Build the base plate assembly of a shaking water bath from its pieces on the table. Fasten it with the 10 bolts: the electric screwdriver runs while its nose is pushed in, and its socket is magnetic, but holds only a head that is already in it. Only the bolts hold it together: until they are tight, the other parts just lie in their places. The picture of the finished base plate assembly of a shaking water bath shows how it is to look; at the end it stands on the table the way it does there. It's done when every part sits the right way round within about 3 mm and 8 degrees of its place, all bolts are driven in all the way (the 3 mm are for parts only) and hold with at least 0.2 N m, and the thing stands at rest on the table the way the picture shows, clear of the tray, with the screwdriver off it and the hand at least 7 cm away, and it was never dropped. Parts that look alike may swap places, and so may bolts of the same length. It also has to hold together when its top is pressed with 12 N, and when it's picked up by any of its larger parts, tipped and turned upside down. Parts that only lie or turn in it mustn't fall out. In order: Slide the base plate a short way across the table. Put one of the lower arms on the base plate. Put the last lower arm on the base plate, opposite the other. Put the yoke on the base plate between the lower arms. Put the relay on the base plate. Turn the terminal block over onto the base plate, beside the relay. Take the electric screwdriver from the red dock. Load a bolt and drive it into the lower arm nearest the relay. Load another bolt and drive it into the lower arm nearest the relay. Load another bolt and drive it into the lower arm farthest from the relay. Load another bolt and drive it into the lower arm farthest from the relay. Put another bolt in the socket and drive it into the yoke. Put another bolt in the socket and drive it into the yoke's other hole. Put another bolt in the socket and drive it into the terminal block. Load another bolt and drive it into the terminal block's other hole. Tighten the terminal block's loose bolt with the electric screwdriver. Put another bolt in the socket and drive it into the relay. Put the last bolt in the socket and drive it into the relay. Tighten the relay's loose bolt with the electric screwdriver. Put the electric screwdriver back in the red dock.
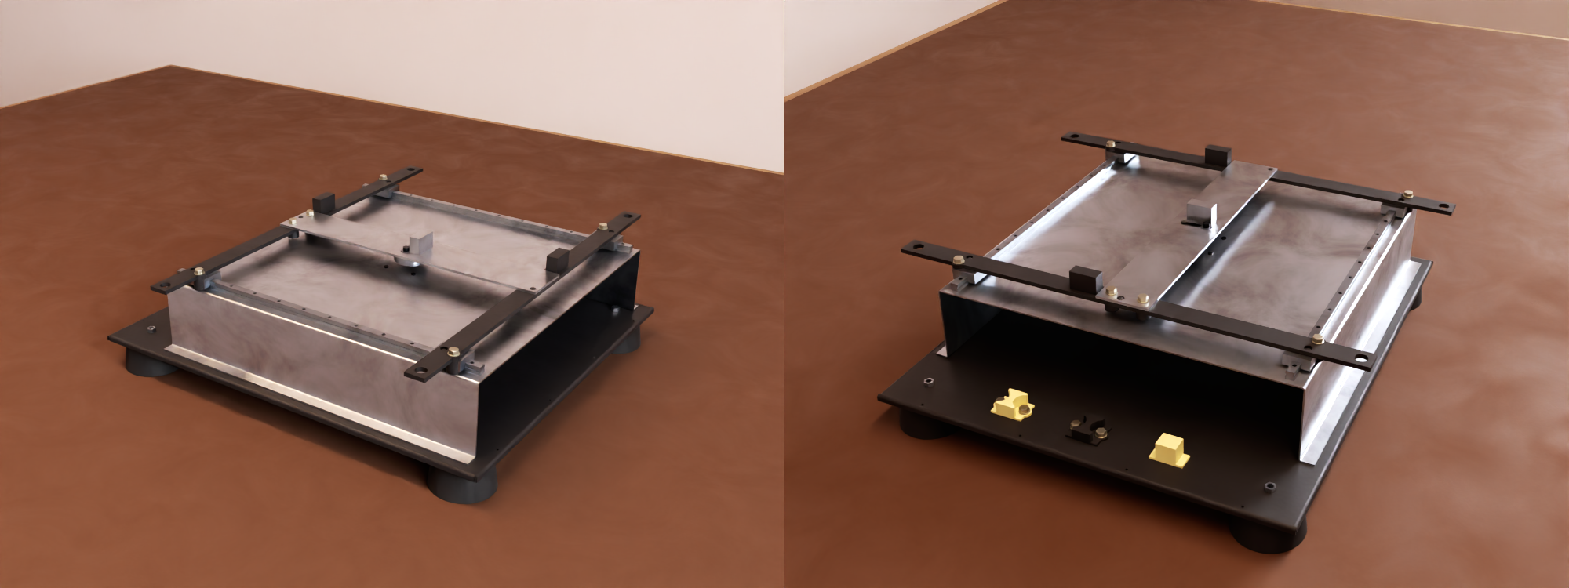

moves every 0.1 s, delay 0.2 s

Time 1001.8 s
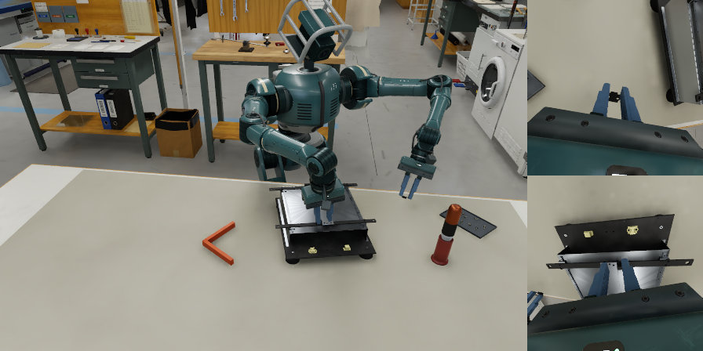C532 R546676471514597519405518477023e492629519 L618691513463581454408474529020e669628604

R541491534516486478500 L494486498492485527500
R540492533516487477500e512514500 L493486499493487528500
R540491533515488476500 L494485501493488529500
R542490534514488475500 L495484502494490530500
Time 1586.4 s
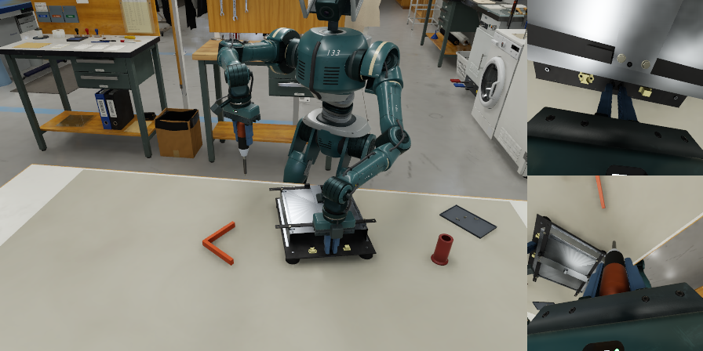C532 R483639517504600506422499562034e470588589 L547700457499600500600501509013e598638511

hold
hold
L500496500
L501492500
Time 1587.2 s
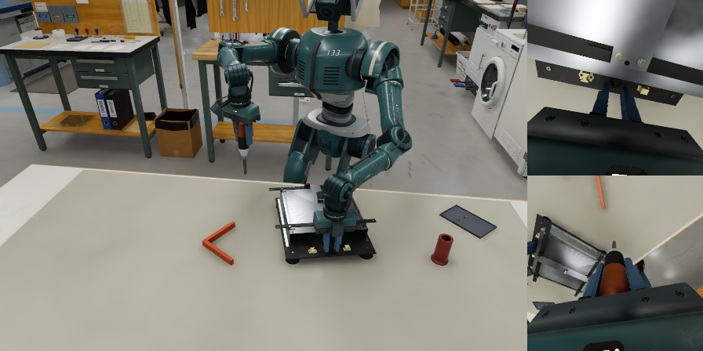C532 R483639517504600506422499562034e470588589 L547696457499600500600501510020e600637510

L500491500
hold
hold
hold
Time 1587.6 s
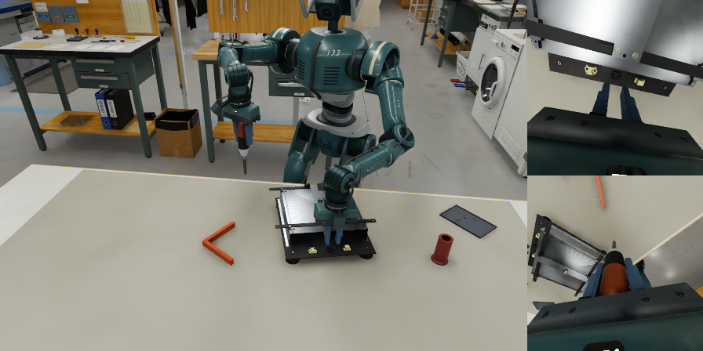C532 R483639517504600506422499562034e470588589 L547690456499600500600501509020e600636509

hold
hold
hold
hold
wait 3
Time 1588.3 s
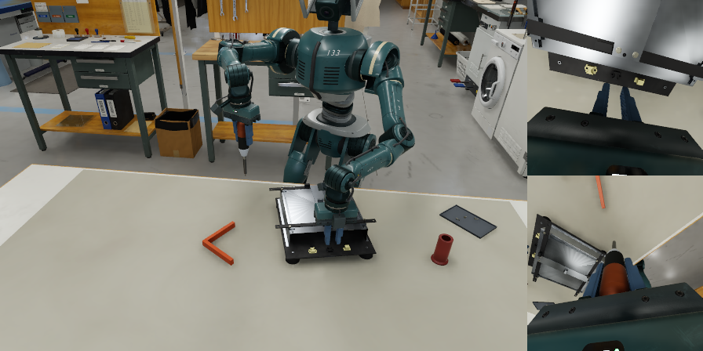C532 R483639517504600506422499562034e470588589 L547690456499600500600501509020e600636509

hold
hold
hold
hold
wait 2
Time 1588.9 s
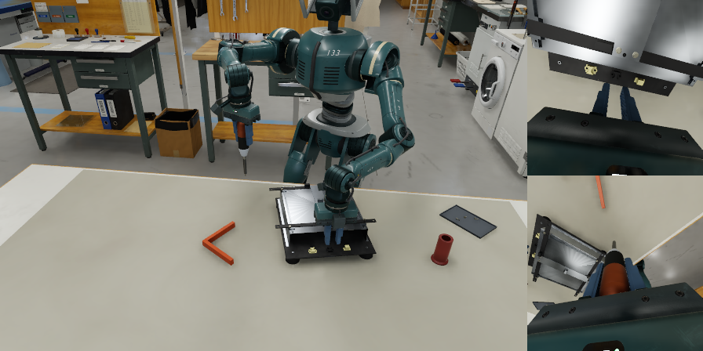C532 R483639517504600506422499562034e470588589 L547690456499600500600501509020e600636509

hold
hold
hold
hold
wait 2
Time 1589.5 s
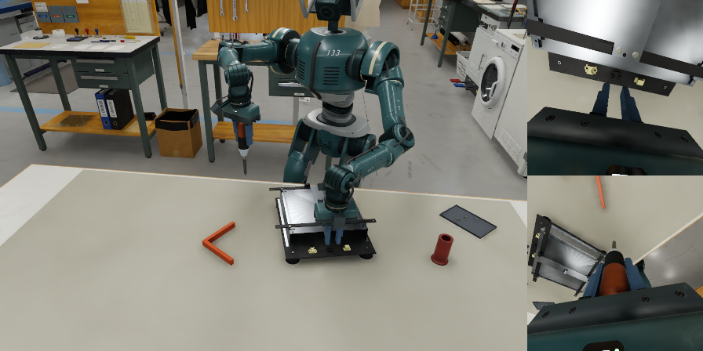C532 R483639517504600506422499562034e470588589 L547690456499600500600501509020e600636509

hold
hold
hold
hold
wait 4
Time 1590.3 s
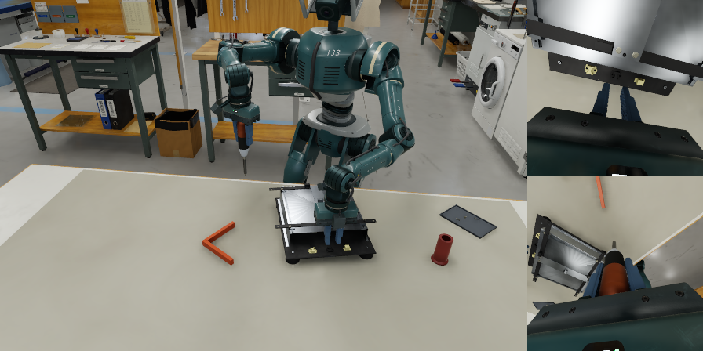C532 R483639517504600506422499562034e470588589 L547690456499600500600501509020e600636509

hold
hold
hold
hold
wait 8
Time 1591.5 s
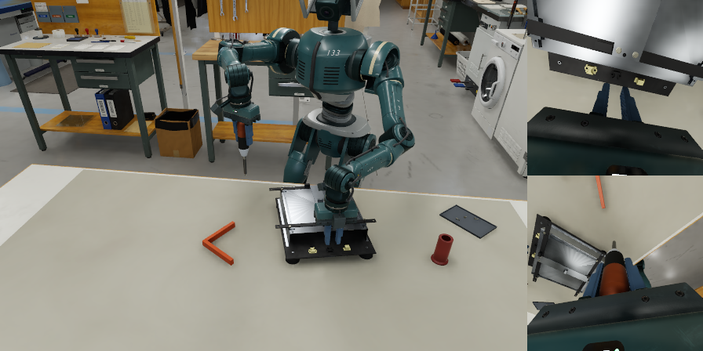C532 R483639517504600506422499562034e470588589 L547690456499600500600501509020e600636509

hold
hold
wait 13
L500498500
L501493500
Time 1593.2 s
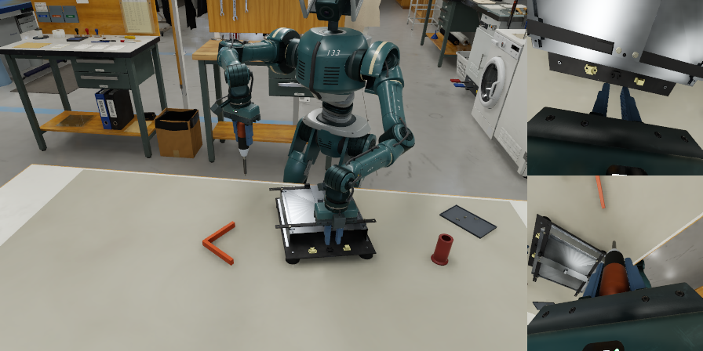C532 R483639517504600506422499562034e470588589 L547690456499600500600501509020e600636509

L501486500
L501477500e505490495
L502470503
L506467508
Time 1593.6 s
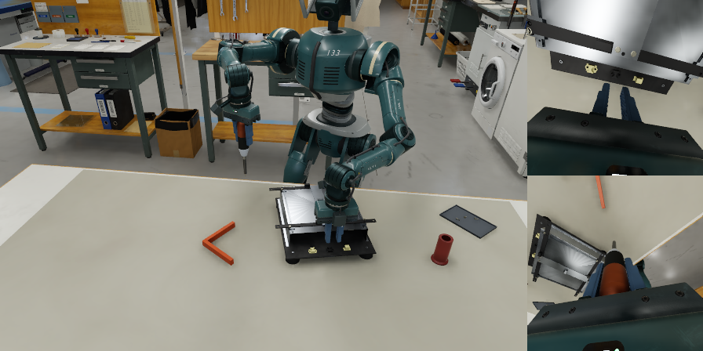C532 R483639517504600506422499562034e470588589 L547686456499600500600501509020e601634508

L510469513
L514473519
L515479521
L512486517
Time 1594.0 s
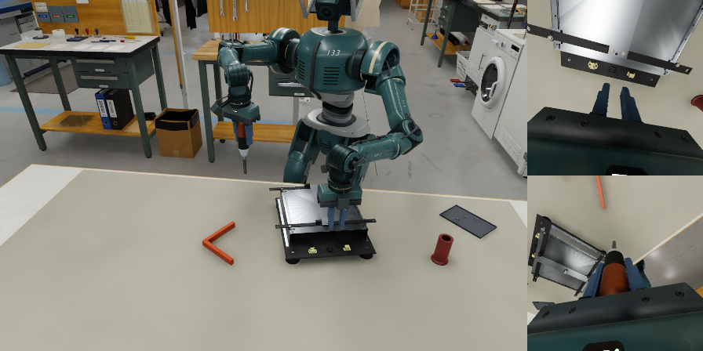C532 R483639517504600506422499562034e470588589 L549675459499600500600501509020e606631507

L507493510
hold
hold
hold
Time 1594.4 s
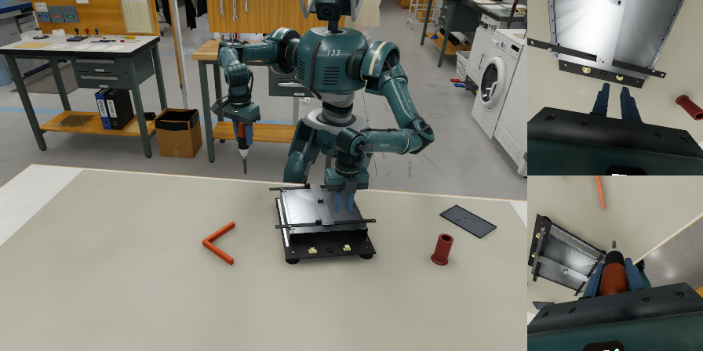C532 R483639517504600506422499562034e470588589 L554668466499600500600501509020e614632508

L500500501
hold
hold
hold
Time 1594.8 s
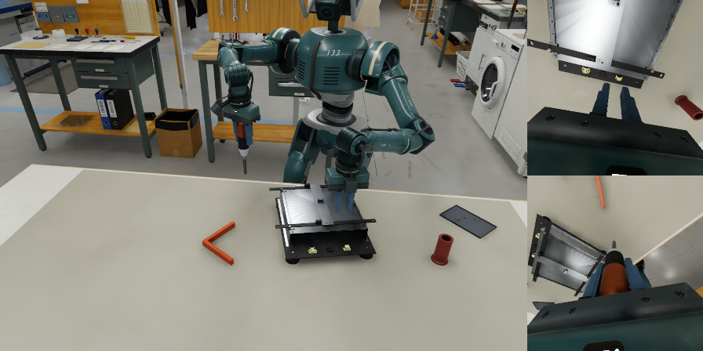C532 R483639517504600506422499562034e470588589 L554668466499600500600501509020e614632508

hold
B500501505
B499502517
B498505534
B497507549
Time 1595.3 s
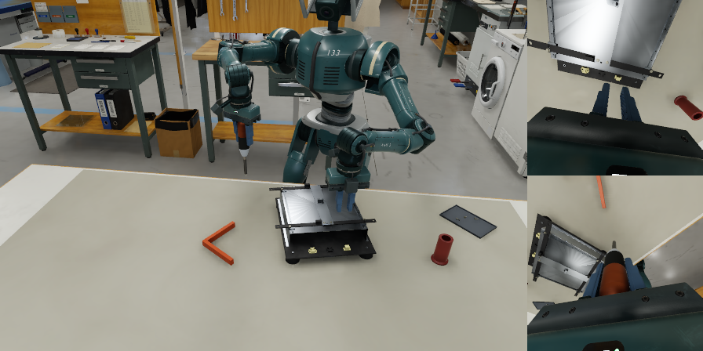C532 R485639516504600506421499561034e470588587 L557668466499600500599501511020e616632509

B497509561
B497509570
B496510574
B496510574
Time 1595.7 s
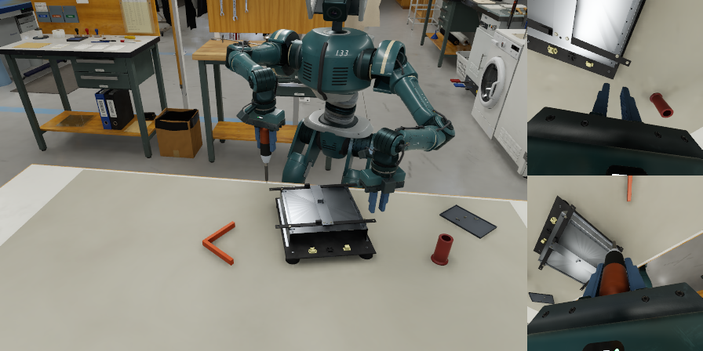C532 R508639502503600507412499547034e481588570 L587668465499600500596501528020e638632517

B496510570
B497509562
B498507552
B498505538
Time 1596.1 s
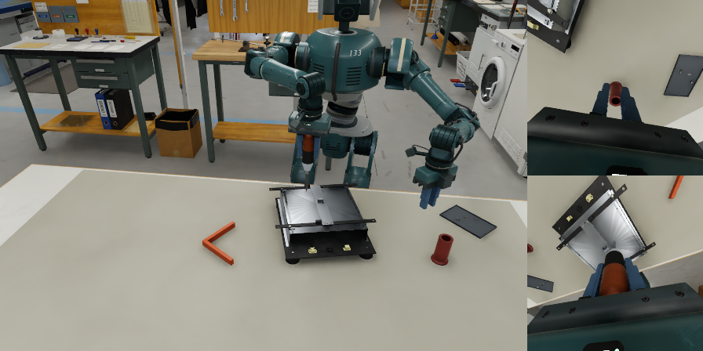C532 R538639491501600507404499528034e498588553 L623668471499600500589501546020e663632533

B499503522
B500501510
B500502513
B500504528
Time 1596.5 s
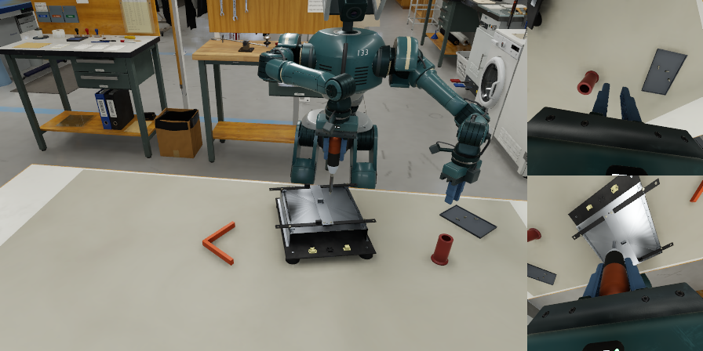C532 R550639489500600507402499521034e506588547 L637668476499600500585501553020e671632540

B501507545
B501509558
B501510567
B501511573
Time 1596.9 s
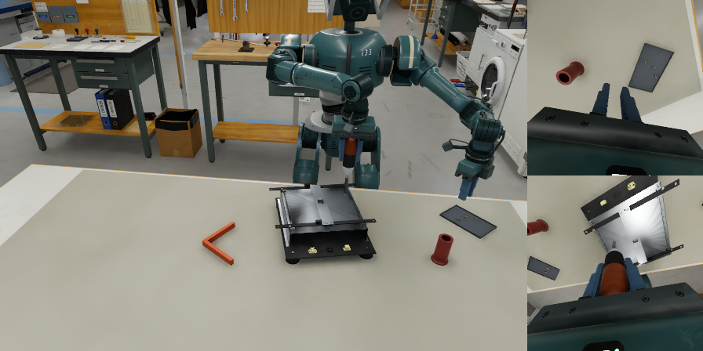C532 R567639486500600507400499509034e517588539 L655668482499600500578501562020e682632550

B501511574
L500500500 B501511571
B501509564
B501508553
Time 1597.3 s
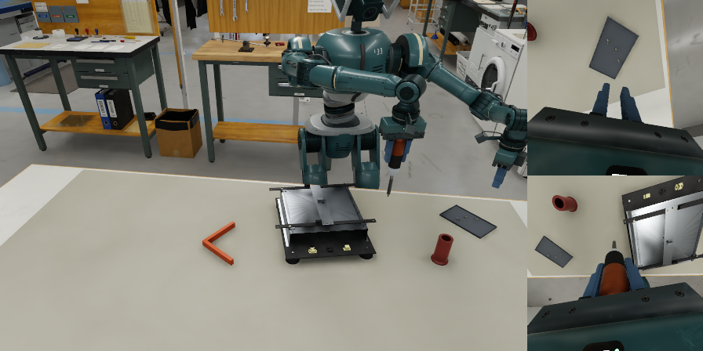C532 R601639486498600507401499489034e540588527 L687668500499600499563501577020e699632572

B500506540
B500503524
hold
hold
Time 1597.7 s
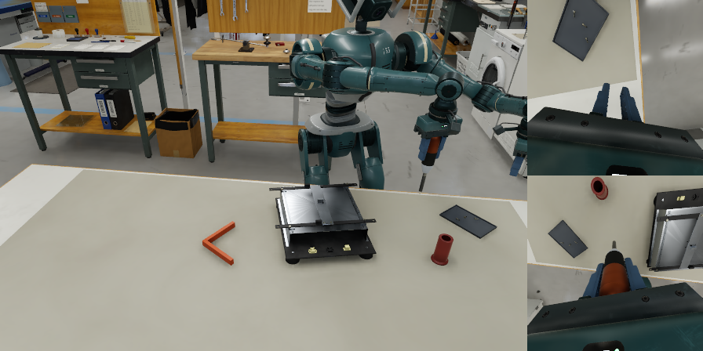C532 R620639489497600507403499476034e555588522 L704668514499600499553501585020e707632587

hold
hold
hold
hold
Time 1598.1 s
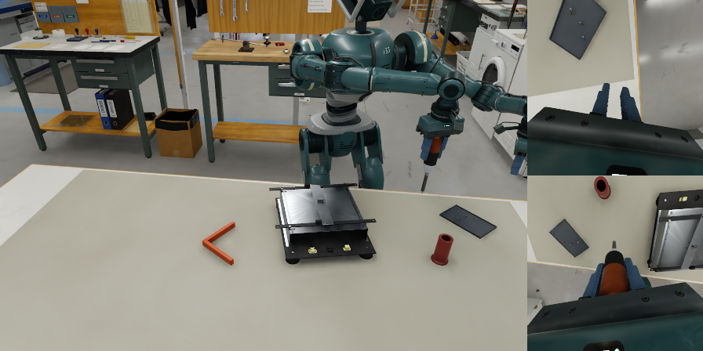C532 R620639489497600507403499476034e554588522 L704668514499600499553501585020e707632587

hold
hold
hold
hold
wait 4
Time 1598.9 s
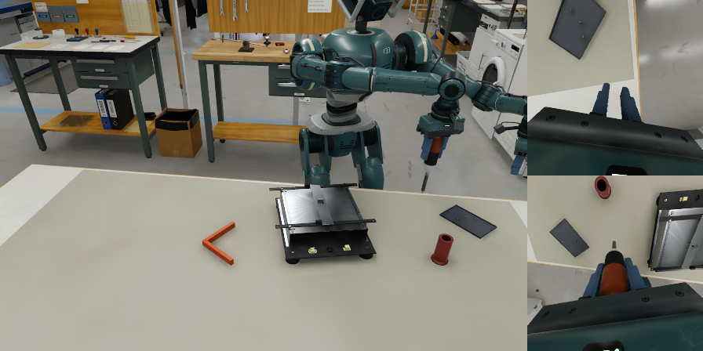C532 R620639489497600507403499476034e555588522 L704668514499600499553501585020e707632587

hold
hold
hold
hold
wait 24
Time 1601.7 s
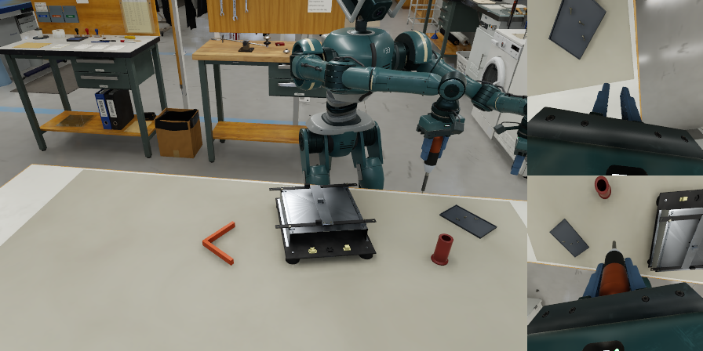C532 R620639489497600507403499476034e555588522 L704668514499600499553501585020e707632587

hold
hold
hold
hold
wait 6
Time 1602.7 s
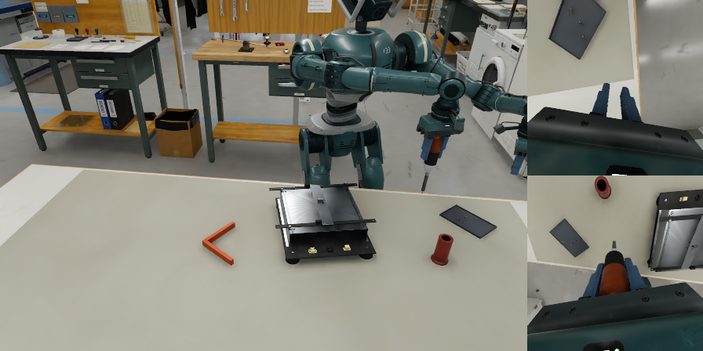C532 R620639489497600507403499476034e555588522 L704668514499600499553501585020e707632587

hold
hold
hold
hold
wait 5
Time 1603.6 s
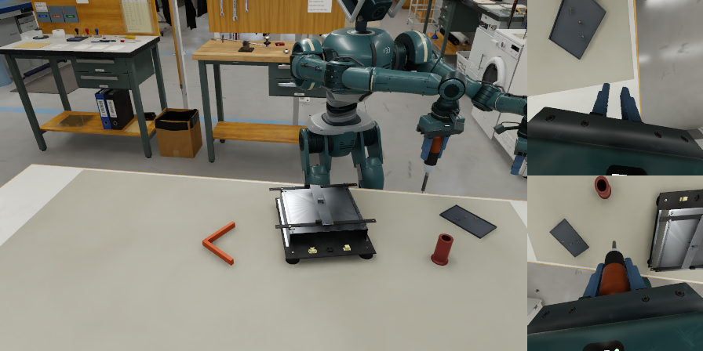C532 R620639489497600507403499476034e555588522 L704668514499600499553501585020e707632587

hold
hold
hold
hold
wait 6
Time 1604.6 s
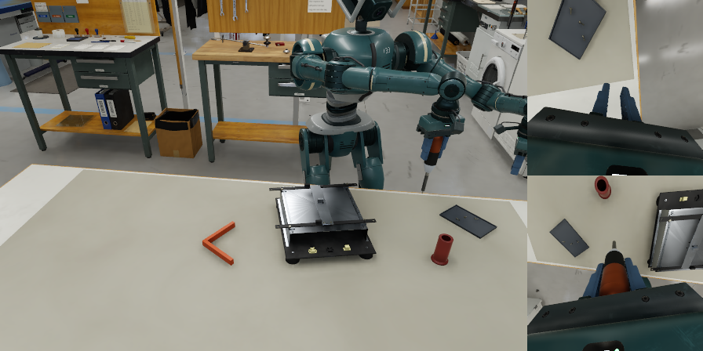C532 R620639489497600507403499476034e555588522 L704668514499600499553501585020e707632587

hold
hold
hold
hold
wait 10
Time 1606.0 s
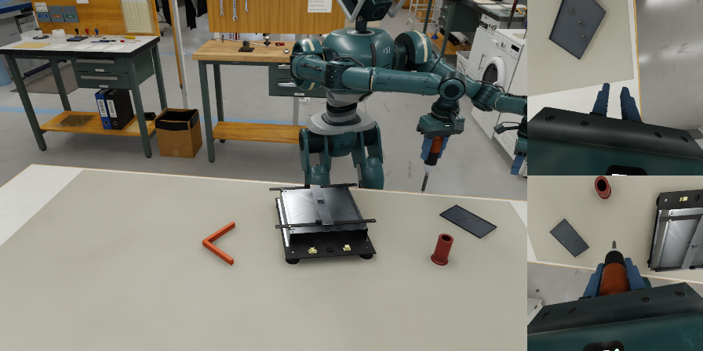C532 R620639489497600507403499476034e555588522 L704668514499600499553501585020e707632587

hold
hold
hold
hold
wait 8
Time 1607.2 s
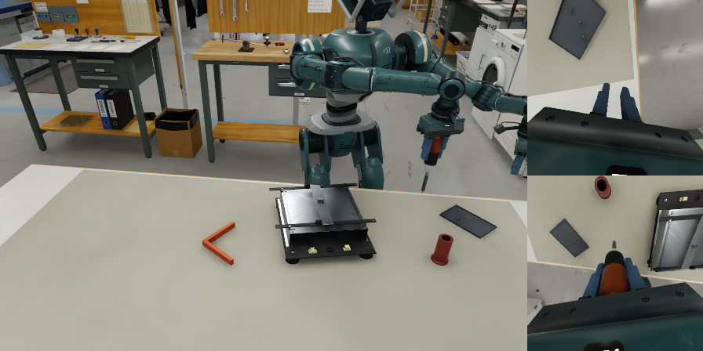C532 R620639489497600507403499476034e555588522 L704668514499600499553501585020e707632587

hold
hold
hold
hold
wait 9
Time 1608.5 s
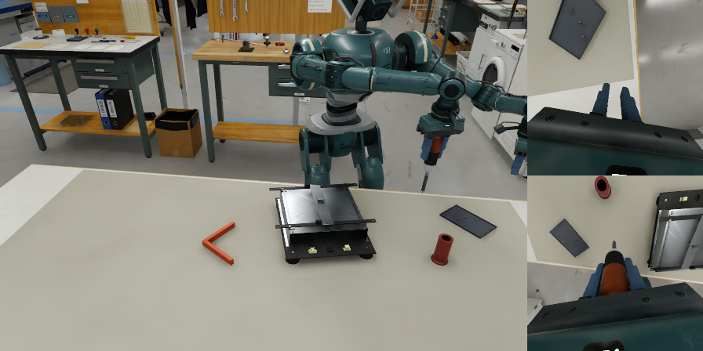C532 R620639489497600507403499476034e555588522 L704668514499600499553501585020e707632587

hold
hold
hold
hold
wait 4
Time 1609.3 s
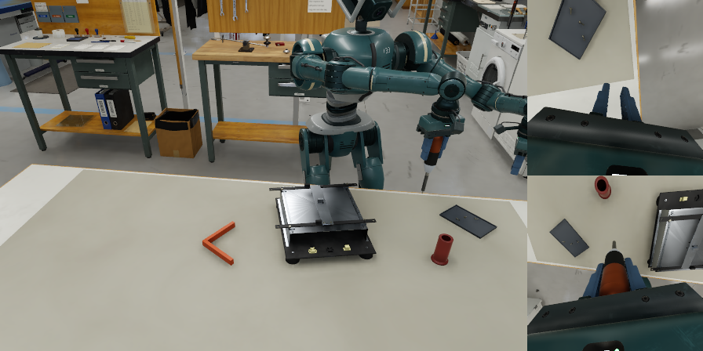C532 R620639489497600507403499476034e555588522 L704668514499600499553501585020e707632587

hold
hold
hold
hold
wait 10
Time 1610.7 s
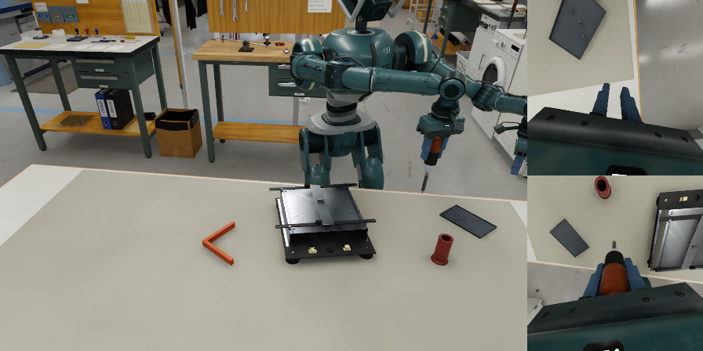C532 R620639489497600507403499476034e555588522 L704668514499600499553501585020e707632587

hold
hold
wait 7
R499499500 L499499500500500500503
R495498499 L497498499
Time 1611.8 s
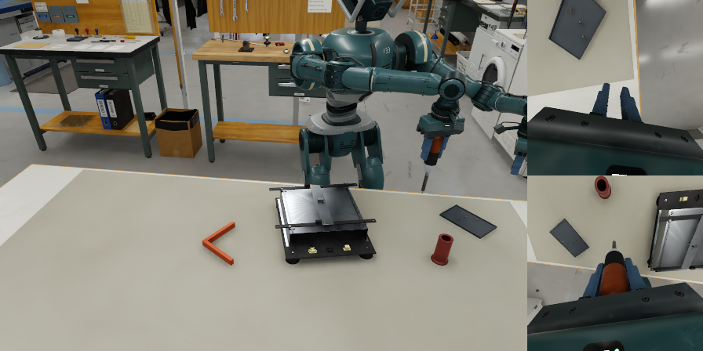C532 R620639489497600507403499476034e555588522 L704668514499600499553501585020e707632587

R488497496 L493497497500500500494
R476497491 L484500493
R465499487 L474505489500501500490e492502489
R454500482 L466514486500502500500
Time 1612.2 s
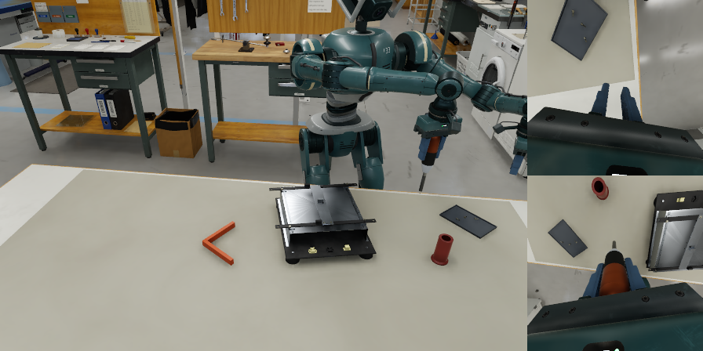C532 R616638488497600507403499476034e553588521 L702668513499600499553501585018e707632586

R448501478 L461523485500502500497
R446505476 L457531485500502500500
R447509476 L456533485
R448510477 L458534486500502500500
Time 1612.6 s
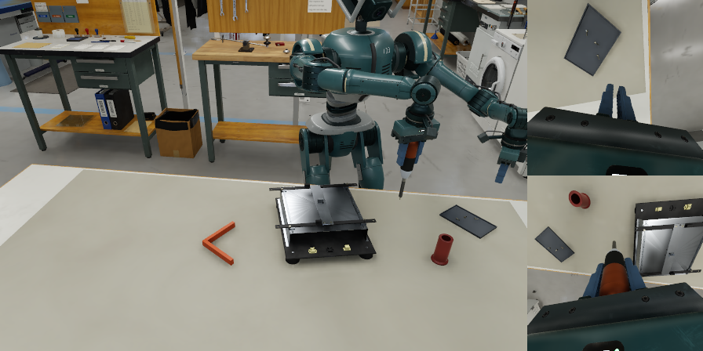C532 R597639480498600507403499476034e538588519 L687675508499600500555500583009e701634580

R448510478 L461533488
R448511478499500500500 L466533489499502500500
R448513478 L471533490499502500500
R450516480 L480530493
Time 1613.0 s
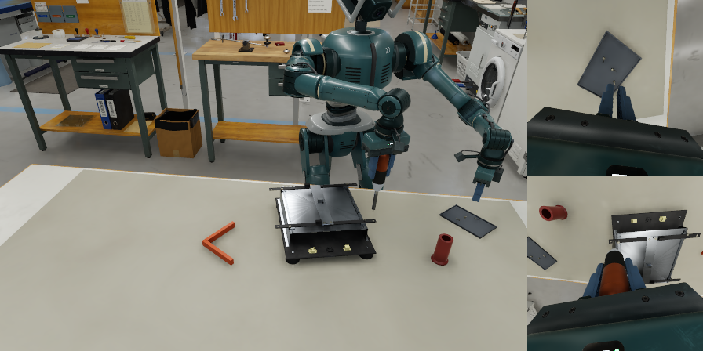C532 R573644469498600507403499476034e521591520 L669690501499600500558501582009e689642573

R454522483 L488524496
R463529486 L495517498
R473533488 L498510498e498499498
R484532492 L500504499
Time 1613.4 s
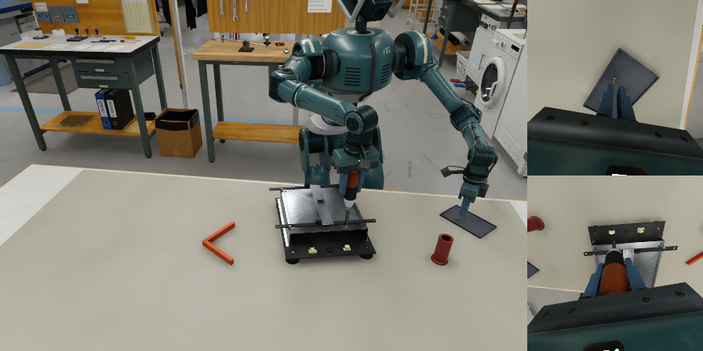C532 R554654462498600506403499476034e513596521 L662701499499600499558501581009e683646571

R492526496
R497517499
R499508500
R500503500
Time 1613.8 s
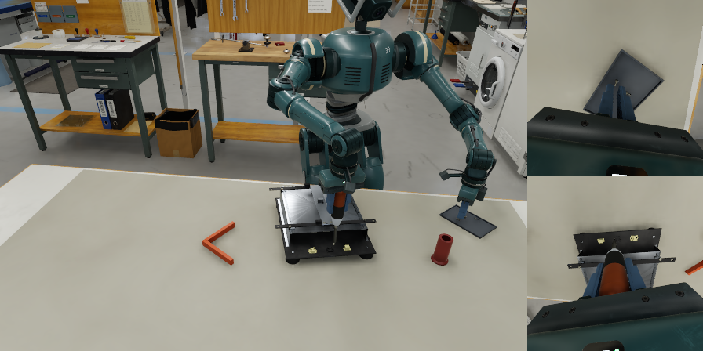C532 R549665460498600506403499476034e512601521 L662702499499600499558501581009e683645571

hold
hold
R500498500
hold
hold
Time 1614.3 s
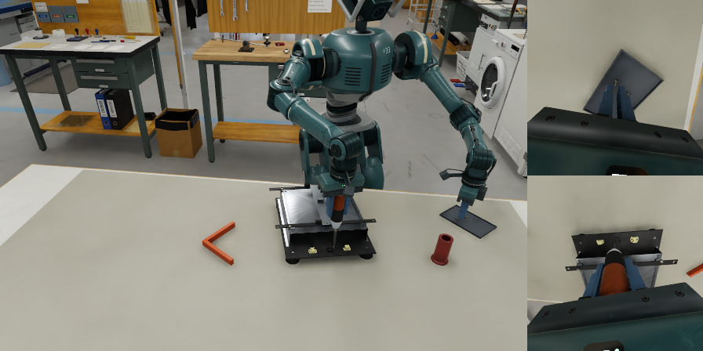C532 R549666460498600506403499476034e513602521 L662702499499600499558501581009e683645571

hold
hold
hold
hold
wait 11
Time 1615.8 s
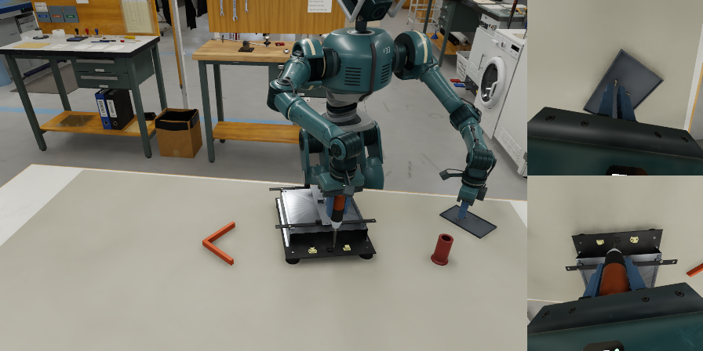C532 R549666460498600506403499476034e513602521 L662702499499600499558501581009e683645571

hold
hold
hold
hold
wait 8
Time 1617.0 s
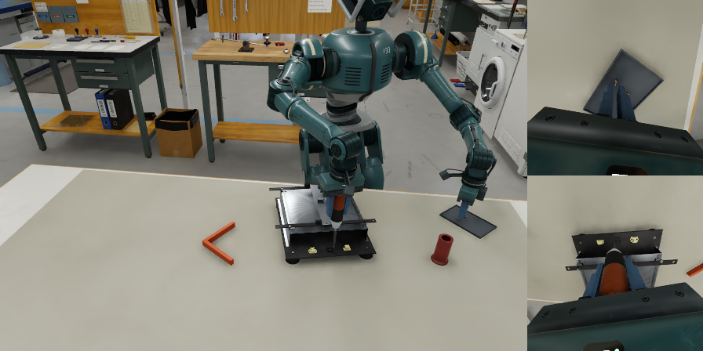C532 R549666460498600506403499476034e513602521 L662702499499600499558501581009e683645571

hold
hold
hold
hold
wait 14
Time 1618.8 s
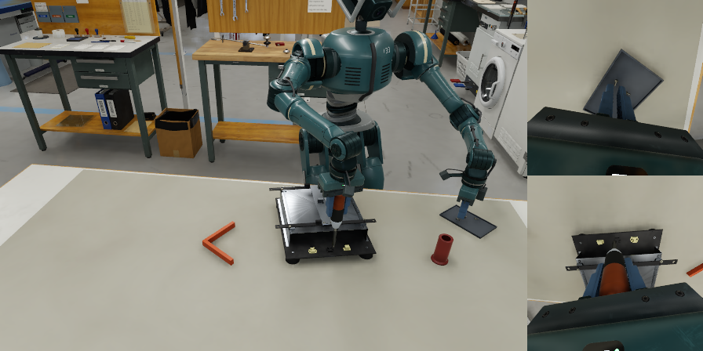C532 R549666460498600506403499476034e513602521 L662702499499600499558501581009e683645571

hold
hold
hold
hold
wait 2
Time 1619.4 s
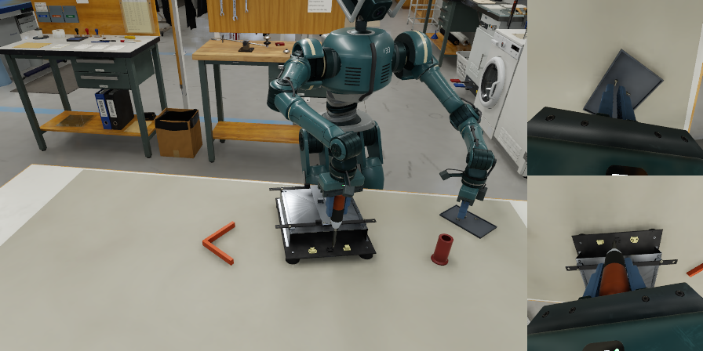C532 R549666460498600506403499476034e513602521 L662702499499600499558501581009e683645571

hold
hold
hold
hold
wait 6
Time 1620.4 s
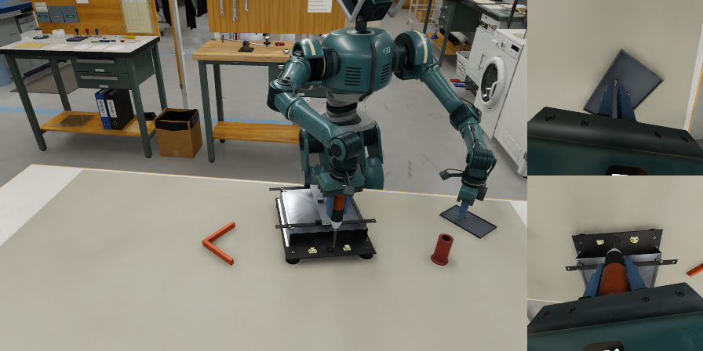C532 R549666460498600506403499476034e513602521 L662702499499600499558501581009e683645571

hold
hold
hold
hold
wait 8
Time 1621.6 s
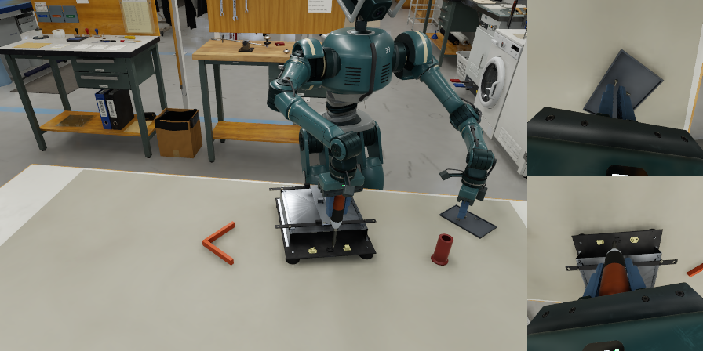C532 R549666460498600506403499476034e513602521 L662702499499600499558501581009e683645571

hold
hold
hold
hold
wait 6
